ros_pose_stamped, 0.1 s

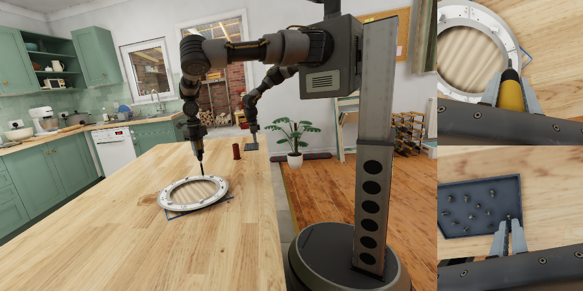R 572 -160 25, -4 -3 -100, 58 -82 0, 7. L 525 420 150, 0 1 -100, 0 -100 -1, 30. Base. Camera -186 1061 440, 65 -71 -28, -76 -63 -15
right_pose: {position: {x: 0.5717, y: -0.1600, z: 0.0251}, orientation: {x: 0.953, y: 0.303, z: -0.024, w: 0.010}}
right_gripper: {position: 0.0074}
left_pose: {position: {x: 0.5245, y: 0.4205, z: 0.1505}, orientation: {x: -1.000, y: 0.001, z: 0.002, w: 0.003}}
left_gripper: {position: 0.0302}
base: {forward: 0.0000, left: 0.0000, turn_left: 0.000}

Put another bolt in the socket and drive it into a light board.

right_pose: {position: {x: 0.5711, y: -0.1606, z: 0.0189}, orientation: {x: 0.951, y: 0.307, z: -0.024, w: 0.010}}
right_gripper: {position: 0.0087}
left_pose: {position: {x: 0.5240, y: 0.4199, z: 0.1482}, orientation: {x: -1.000, y: 0.001, z: 0.004, w: 0.005}}
left_gripper: {position: 0.0013}
